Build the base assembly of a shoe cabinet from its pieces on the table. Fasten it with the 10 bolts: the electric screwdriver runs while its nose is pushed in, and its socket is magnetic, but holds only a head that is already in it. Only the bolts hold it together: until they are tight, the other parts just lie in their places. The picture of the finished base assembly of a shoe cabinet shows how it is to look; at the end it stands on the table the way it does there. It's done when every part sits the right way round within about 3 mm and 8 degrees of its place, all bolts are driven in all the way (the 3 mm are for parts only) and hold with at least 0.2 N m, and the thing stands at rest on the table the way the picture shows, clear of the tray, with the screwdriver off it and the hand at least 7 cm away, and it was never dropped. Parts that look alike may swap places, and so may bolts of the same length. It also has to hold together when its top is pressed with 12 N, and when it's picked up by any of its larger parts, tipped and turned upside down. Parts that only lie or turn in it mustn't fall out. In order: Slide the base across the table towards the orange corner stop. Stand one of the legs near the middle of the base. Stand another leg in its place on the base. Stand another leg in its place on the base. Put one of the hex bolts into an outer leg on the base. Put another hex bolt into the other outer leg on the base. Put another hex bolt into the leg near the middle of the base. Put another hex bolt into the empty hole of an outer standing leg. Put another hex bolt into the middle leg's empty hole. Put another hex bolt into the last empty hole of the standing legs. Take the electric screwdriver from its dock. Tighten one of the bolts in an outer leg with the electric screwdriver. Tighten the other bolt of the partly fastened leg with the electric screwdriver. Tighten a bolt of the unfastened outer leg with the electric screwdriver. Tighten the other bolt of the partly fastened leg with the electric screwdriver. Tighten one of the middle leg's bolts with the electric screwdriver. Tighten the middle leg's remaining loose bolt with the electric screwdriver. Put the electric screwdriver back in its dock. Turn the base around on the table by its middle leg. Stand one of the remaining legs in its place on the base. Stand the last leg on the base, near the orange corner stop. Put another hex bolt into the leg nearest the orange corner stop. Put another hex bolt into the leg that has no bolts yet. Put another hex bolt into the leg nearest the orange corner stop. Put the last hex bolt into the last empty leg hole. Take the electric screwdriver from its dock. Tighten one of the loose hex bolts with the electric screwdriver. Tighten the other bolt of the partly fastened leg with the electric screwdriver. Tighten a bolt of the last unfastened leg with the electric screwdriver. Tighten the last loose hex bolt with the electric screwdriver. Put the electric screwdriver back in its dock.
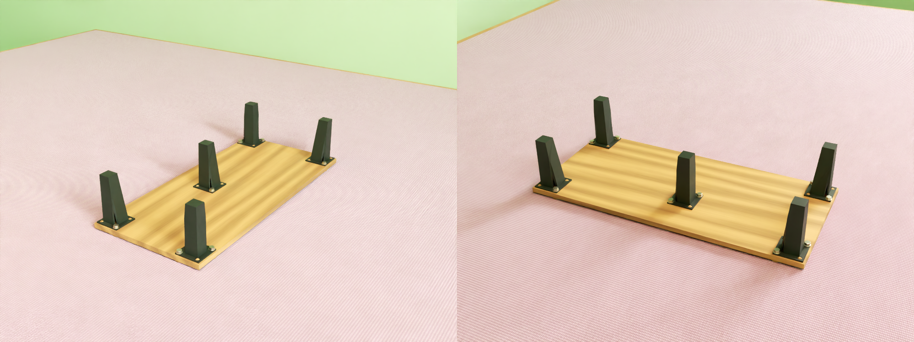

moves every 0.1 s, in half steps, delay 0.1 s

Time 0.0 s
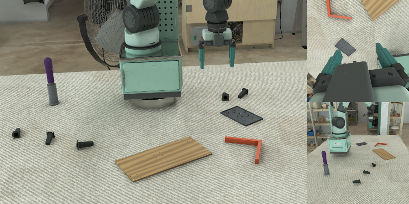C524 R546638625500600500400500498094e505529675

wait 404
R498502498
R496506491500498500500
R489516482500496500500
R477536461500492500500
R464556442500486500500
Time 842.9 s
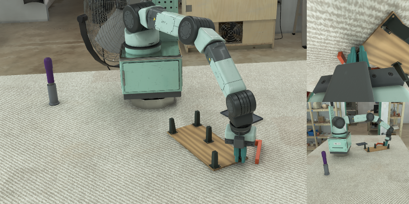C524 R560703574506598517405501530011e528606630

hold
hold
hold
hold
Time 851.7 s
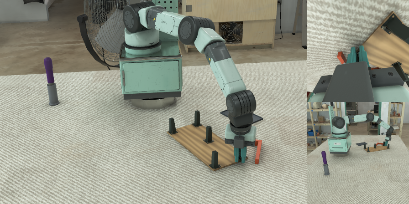C524 R560703574506598517405501530011e528606630

R497486493
R494470487
R492448480500502502500
R492426478499508504500
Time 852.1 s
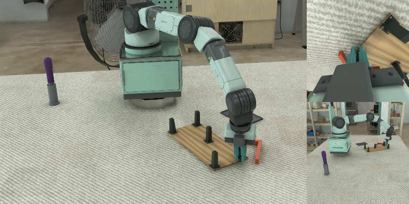C524 R559701573506598517405501530011e528605630

R493410484498516510500
R500402500495524515500
R516402523492528519500
R530414544490528521500
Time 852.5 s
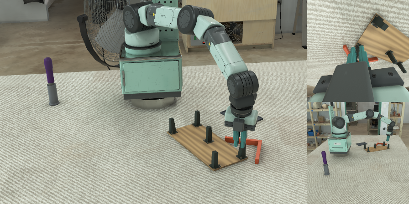C524 R558684570502599515408496540011e528595631

R540436567486522520500
R545458584484518519500e568430594
R545478594483512515500
R544492600483508513500
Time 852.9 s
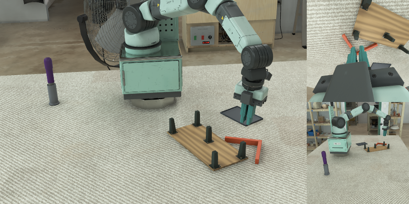C524 R565670582490599506417488555011e539579646

R536504598484504511500
R534512600484502509500
R527520603484500507500
R524526600485498505500
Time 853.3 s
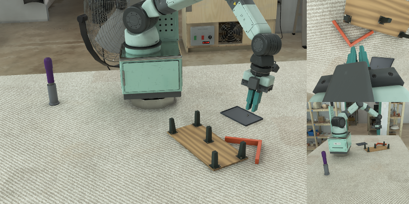C524 R573670603482598495421489560011e550570667

R522528602485496503500
R520528599485494503500
R518532601485492503500e528502601
R514534598487492504500
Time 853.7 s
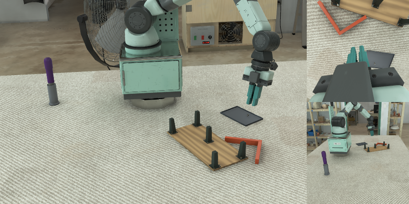C524 R578675623480597484420493559011e556566686

R513538604487492502500
R509544601488490500500
R506558597488490500500
R503568580490492500500
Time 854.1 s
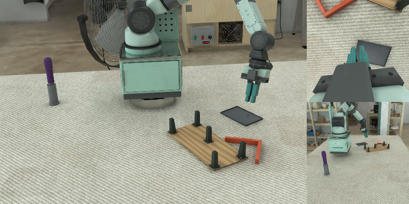C524 R580683644480594473416498555011e560569706

R505572552494494501500
R504560523
R503540507
R500520502
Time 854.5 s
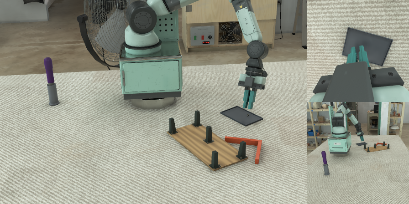C524 R581697655481593468414500551011e564578716

hold
hold
hold
hold
hold
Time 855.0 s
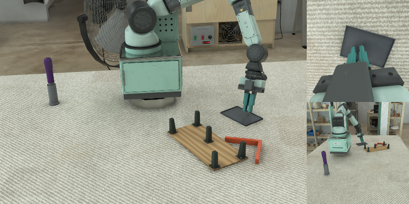C524 R581699656481593468414500551011e565580716

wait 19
Re498488477
Re495480460
Re494478456
Re495482462
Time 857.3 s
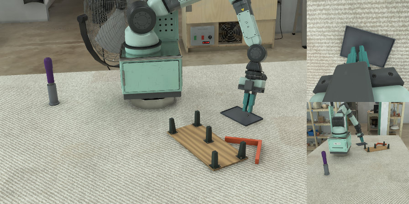C524 R581699656481593468414500551011e564578712

Re495484462
Re496490469
R500502500491500506500
R502504500479498512500e513534551
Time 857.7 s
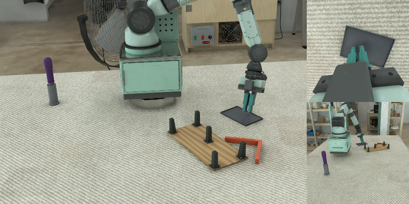C524 R581699656480593468414500551011e563575705

R502504502473498515500
R502502500471500515500
R502502502473500515500
R502502502473498515500
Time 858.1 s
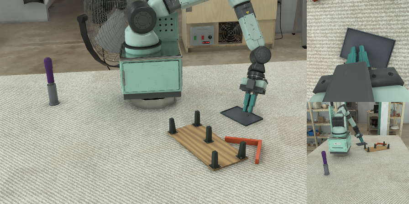C524 R581700656471582451414500551011e566583716

R502502502473498515500
R502504502473498515500e502556541
R500504502475500516500
R500506502475500516500e503550517
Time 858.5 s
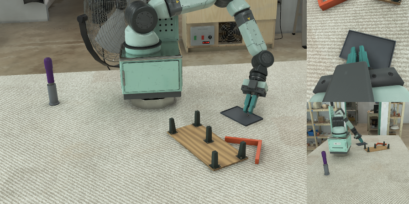C524 R582700656464568437413500550011e567595727

R500506502482500511500
R502508500
R502508500
R500510500
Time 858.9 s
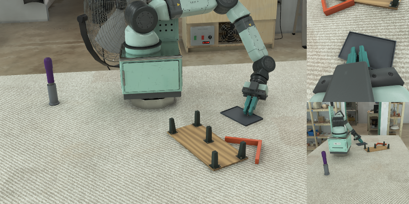C524 R582702657460559430413500550011e567602730

R500508500
R500500500
hold
hold
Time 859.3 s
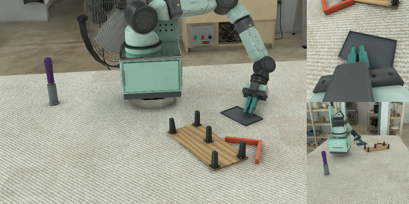C524 R582702657460559430413500550011e567603730

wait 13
R500500500500500500497
hold
hold
hold
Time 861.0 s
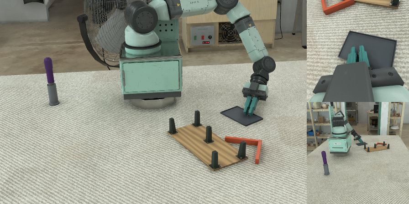C524 R582702656460559431413500550007e567603730

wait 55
R498498500
R498488500
R498478500e499476496
R499468496500502498500
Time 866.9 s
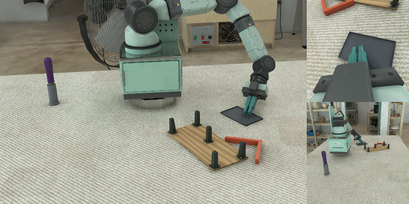C524 R582701656460559430413500550007e567602730

R492468486503506494500
R481480470506512489500
R468492453511520484500
R460496440514526480500
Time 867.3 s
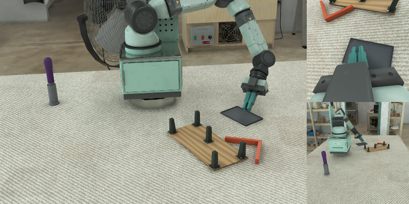C524 R579696652459564435416503555007e567595727

R459496437515528476500
R457496435513528476500
R457496435513528476500
R457496435513528476500
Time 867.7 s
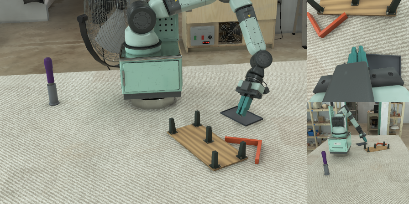C524 R571695640459576449430509570007e567586712

R459494435513528476500
R458494433513528476500
R458496433511528476500
R460496433511530476500
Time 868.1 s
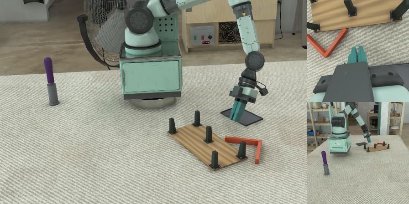C524 R562694626464586464447513584007e563578693

R463496436511528476500
R460494431511530476500
R459496435509528475500
R456494433509528475500
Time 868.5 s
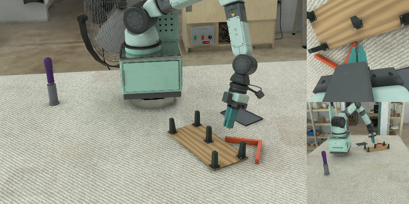C524 R554693613474594477468514594007e554572672

R456494431509528475500
R455494426509530475500e413484402
R456496431509530475500
R452496430509530475500
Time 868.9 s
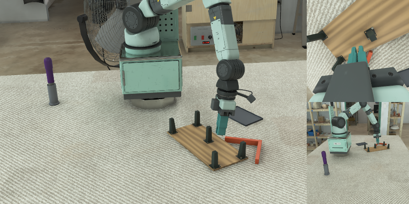C524 R545692598487598487491512599007e539568653

R454494430507528475500
R453492428507528475500
R454492428507528475500
R451494426507528475500
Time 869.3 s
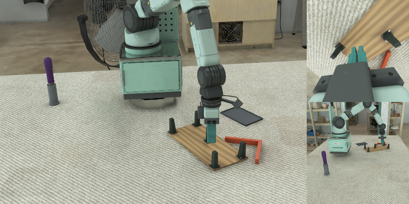C524 R535691584502600493513506599007e520568637

R458500433504524476500
R472514446503518482500
R489530463502512488500
R508544481
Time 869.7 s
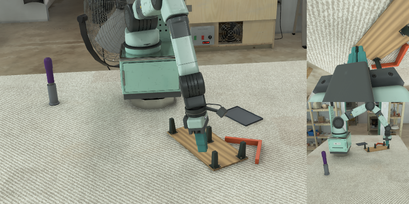C524 R528692571516599495528500596007e504572627

R514546490
R515534497
R507518497
R502506498
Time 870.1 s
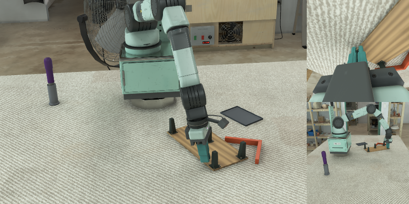C524 R530700569517598495530500595007e504581624

hold
hold
hold
hold
R500500500
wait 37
R502502500
R504504499
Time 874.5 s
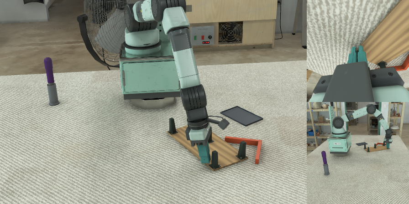C524 R530700569517598495530500595007e505581624

R504506499
R504506499
R504508501
R502506500
